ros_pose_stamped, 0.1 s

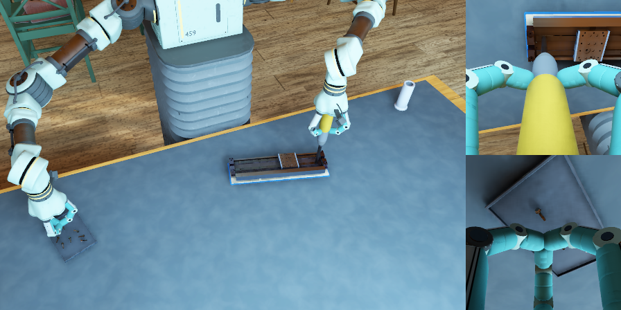R 470 -559 32, 0 0 -100, 71 70 0, 0, tips 0 -6 131, 6 3 132, -5 3 132. L 511 232 163, 1 -1 -100, 26 -97 2, 24, tips 0 23 132, 16 -9 132, -17 -8 132. Base. Camera 1218 -331 986, -63 24 -73, 36 93 0
right_pose: {position: {x: 0.4698, y: -0.5588, z: 0.0320}, orientation: {x: 0.388, y: 0.922, z: 0.001, w: 0.001}}
right_gripper: {position: 0.0000}
right_thumb: {thumb_x: 0.0000, thumb_y: -0.0060, thumb_z: 0.1315}
right_index: {index_x: 0.0056, index_y: 0.0033, index_z: 0.1319}
right_middle: {middle_x: -0.0053, middle_y: 0.0033, middle_z: 0.1320}
left_pose: {position: {x: 0.5112, y: 0.2322, z: 0.1632}, orientation: {x: 0.991, y: 0.132, z: 0.004, w: 0.007}}
left_gripper: {position: 0.0238}
left_thumb: {thumb_x: 0.0000, thumb_y: 0.0227, thumb_z: 0.1319}
left_index: {index_x: 0.0162, index_y: -0.0087, index_z: 0.1321}
left_middle: {middle_x: -0.0165, middle_y: -0.0083, middle_z: 0.1319}
base: {forward: 0.0000, left: 0.0000, turn_left: 0.000}

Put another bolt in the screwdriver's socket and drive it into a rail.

right_pose: {position: {x: 0.4700, y: -0.5588, z: 0.0316}, orientation: {x: 0.388, y: 0.922, z: 0.002, w: 0.000}}
right_gripper: {position: 0.0045}
right_thumb: {thumb_x: 0.0000, thumb_y: 0.0065, thumb_z: 0.1218}
right_index: {index_x: -0.0109, index_y: -0.0067, index_z: 0.1160}
right_middle: {middle_x: 0.0114, middle_y: -0.0068, middle_z: 0.1161}
left_pose: {position: {x: 0.5105, y: 0.2319, z: 0.1581}, orientation: {x: 0.991, y: 0.131, z: 0.004, w: 0.007}}
left_gripper: {position: 0.0088}
left_thumb: {thumb_x: 0.0010, thumb_y: 0.0076, thumb_z: 0.1211}
left_index: {index_x: -0.0029, index_y: 0.0060, index_z: 0.1141}
left_middle: {middle_x: -0.0014, middle_y: 0.0005, middle_z: 0.1201}
base: {forward: 0.0000, left: -0.0001, turn_left: 0.000}
